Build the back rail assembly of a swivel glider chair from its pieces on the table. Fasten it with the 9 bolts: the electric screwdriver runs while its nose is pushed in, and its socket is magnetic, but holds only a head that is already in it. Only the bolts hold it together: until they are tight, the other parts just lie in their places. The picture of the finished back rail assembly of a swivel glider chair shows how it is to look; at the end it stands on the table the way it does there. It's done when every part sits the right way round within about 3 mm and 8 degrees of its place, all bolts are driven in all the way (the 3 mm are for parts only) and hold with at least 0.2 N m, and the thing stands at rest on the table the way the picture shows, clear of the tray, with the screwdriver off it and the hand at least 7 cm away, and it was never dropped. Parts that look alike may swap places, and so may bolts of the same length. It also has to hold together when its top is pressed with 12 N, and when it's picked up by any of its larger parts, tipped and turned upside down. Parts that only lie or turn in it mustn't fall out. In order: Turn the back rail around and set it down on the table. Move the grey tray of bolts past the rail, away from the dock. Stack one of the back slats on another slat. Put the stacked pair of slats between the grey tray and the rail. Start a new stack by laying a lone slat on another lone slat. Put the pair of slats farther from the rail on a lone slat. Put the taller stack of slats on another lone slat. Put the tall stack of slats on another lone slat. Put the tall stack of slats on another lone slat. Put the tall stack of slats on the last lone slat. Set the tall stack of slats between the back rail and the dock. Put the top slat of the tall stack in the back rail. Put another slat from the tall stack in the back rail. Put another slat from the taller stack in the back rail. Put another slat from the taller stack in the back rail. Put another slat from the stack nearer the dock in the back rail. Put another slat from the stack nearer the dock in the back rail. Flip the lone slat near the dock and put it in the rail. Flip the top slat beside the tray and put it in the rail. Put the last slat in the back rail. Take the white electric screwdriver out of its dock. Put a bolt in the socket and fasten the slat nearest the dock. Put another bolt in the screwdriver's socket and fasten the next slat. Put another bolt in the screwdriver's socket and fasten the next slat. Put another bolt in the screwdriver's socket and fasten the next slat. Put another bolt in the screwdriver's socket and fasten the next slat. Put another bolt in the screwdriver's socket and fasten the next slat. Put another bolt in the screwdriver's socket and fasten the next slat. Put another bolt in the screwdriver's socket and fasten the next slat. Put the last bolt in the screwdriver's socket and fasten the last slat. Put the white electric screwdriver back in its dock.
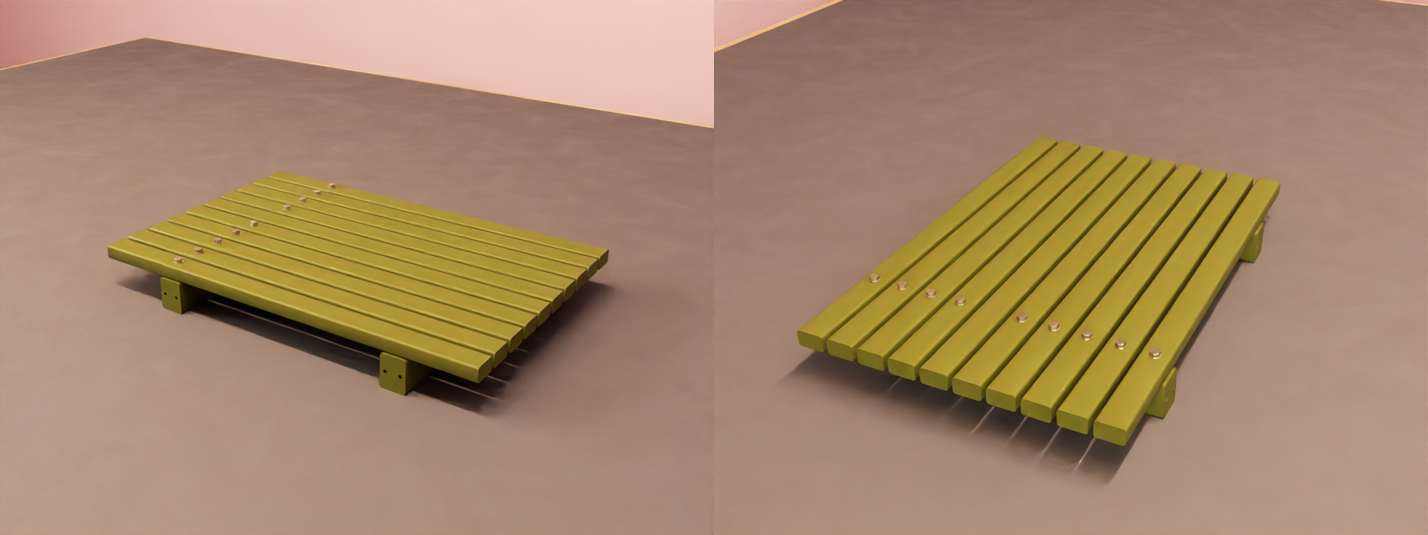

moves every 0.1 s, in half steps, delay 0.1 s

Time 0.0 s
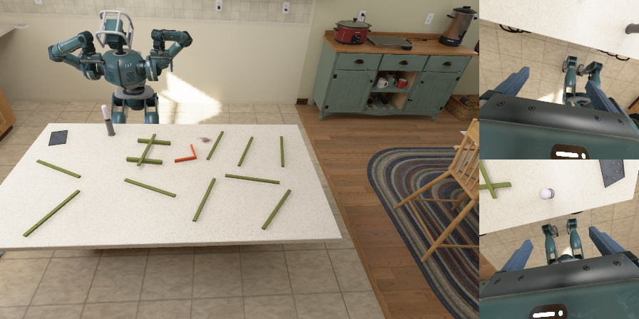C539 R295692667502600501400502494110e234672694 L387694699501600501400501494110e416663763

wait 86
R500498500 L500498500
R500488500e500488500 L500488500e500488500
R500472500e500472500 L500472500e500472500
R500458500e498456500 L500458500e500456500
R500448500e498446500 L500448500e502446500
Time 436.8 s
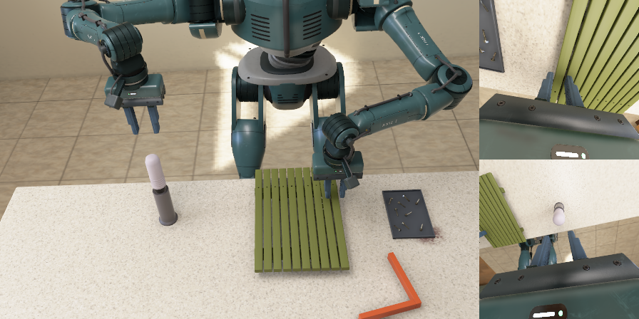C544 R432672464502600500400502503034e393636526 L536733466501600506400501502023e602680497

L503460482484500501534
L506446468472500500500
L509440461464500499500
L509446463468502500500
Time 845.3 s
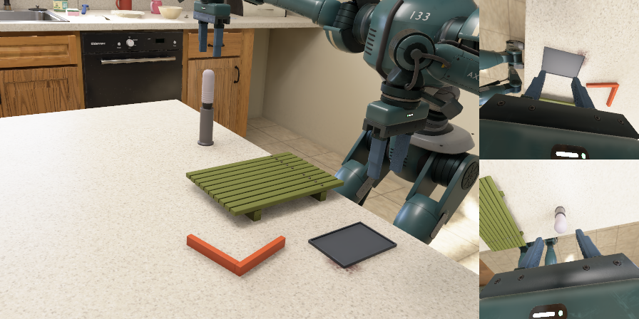C523 R484552563501600498444502583063e515512631 L571578439501600501417502444050e644542432

hold
hold
hold
hold
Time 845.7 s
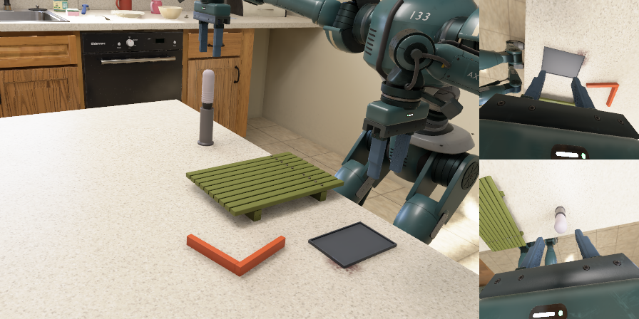C523 R485552563501600498444502583060e515512631 L571578439501600501417502444050e644542432

hold
hold
hold
hold
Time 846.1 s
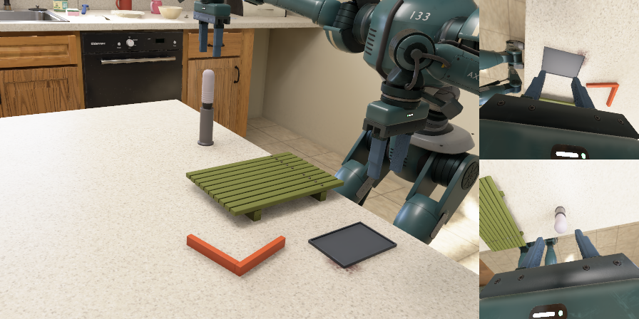C523 R485552563501600498444502583060e515512631 L571578439501600501417502444050e644542432

done
